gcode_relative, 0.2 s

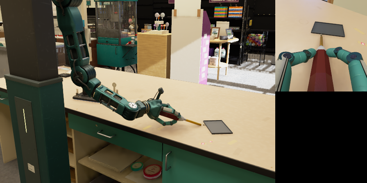R 363 -376 55, 65 -64 -41, -76 -51 -40, 25, tips 0 -21 152, 18 11 152, -17 10 152. Base. Camera -717 -969 543, 76 58 -28, 60 -80 -1

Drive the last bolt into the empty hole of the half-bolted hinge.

G91 G1 X4.0 Y-3.5 Z-0.1 A0.0 B0.0 C0.0 S10.3
M100 (thumb) 0.0 -1.0 0.0
